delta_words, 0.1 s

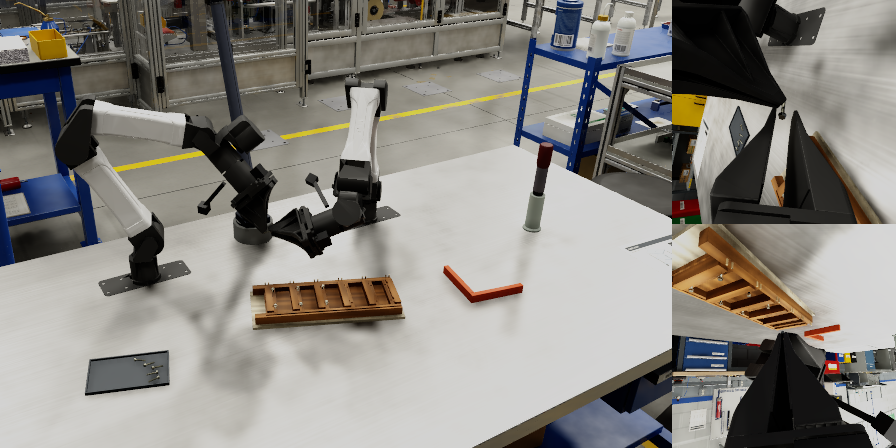R -147 741 1345, 65 72 -22, 19 12 97, 2. L -117 743 1342, -91 39 -10, 34 88 35, 15. Camera 873, 1 48 88, 100 -2 0

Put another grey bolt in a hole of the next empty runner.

R tipaway 0 close 2 L left 2 down 1 tipaway 0
